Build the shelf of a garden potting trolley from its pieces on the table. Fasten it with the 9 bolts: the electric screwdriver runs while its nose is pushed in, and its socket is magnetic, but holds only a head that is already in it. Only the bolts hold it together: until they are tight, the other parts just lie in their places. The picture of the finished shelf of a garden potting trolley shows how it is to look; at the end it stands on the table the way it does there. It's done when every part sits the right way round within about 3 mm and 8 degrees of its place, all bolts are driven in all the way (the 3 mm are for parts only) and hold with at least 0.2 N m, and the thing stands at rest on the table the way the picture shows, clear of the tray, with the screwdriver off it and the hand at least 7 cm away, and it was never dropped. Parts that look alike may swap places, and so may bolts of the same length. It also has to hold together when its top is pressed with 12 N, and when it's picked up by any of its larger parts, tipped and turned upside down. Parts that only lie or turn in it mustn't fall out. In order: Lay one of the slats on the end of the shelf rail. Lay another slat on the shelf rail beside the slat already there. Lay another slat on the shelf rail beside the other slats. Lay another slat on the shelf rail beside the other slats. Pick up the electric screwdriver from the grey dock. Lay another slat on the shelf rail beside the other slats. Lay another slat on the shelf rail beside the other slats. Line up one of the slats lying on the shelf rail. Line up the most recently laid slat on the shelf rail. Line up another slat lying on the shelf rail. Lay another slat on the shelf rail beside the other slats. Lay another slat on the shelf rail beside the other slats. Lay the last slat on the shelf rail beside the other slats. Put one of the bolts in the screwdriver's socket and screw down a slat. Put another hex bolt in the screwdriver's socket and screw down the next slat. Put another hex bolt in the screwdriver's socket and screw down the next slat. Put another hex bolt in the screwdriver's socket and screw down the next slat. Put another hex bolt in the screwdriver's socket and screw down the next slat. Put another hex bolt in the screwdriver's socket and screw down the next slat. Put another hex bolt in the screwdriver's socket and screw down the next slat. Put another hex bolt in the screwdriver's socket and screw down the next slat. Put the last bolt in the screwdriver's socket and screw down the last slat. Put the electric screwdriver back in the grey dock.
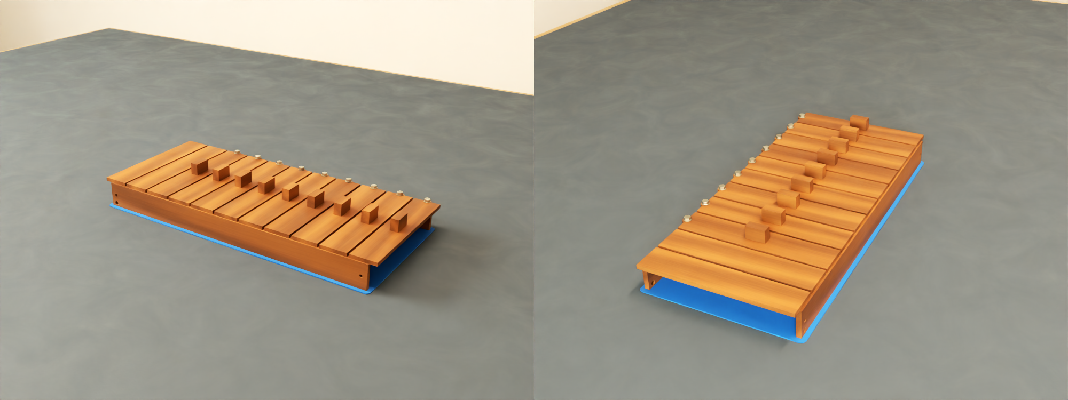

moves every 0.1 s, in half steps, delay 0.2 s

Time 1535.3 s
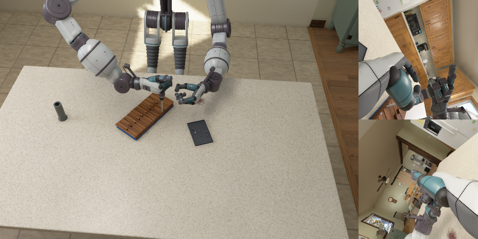C550 R492777550586490549550503413000t587616598i531548585m507546576e359713591 L492794538402479494496491599001t524457633i527426636m508446592e563802680

R502500500
R502500500
hold
hold
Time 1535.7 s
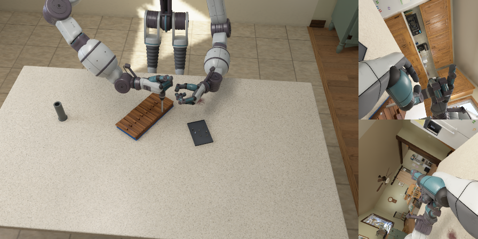C550 R493777550586490549550503413000t587616598i531548585m507546576e360714590 L492794538402479494496491599001t524457633i527426636m508446592e563802680

hold
hold
hold
hold
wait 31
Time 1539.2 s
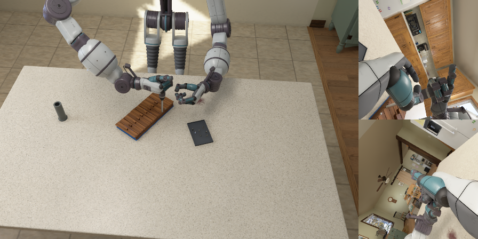C550 R493777550586490549550503413000t587616598i531548585m507546576e360714590 L492794538402479494496491599001t524457633i527426636m508446592e563802680

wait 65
R500500500
R498502498
R496504498502500498500
R496506498
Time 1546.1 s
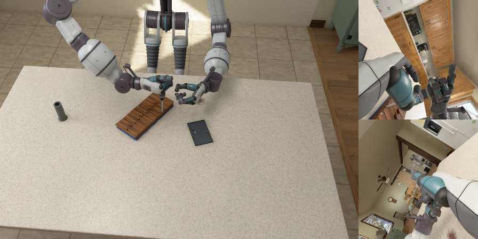C550 R493777550586490549550503413000t587616598i531548585m507546576e360714590 L492794538402479494496491599001t524457633i527426636m508446592e563802680

R496506500502500498500
R498506500e506508496
R500508500502500498500
Li500501500
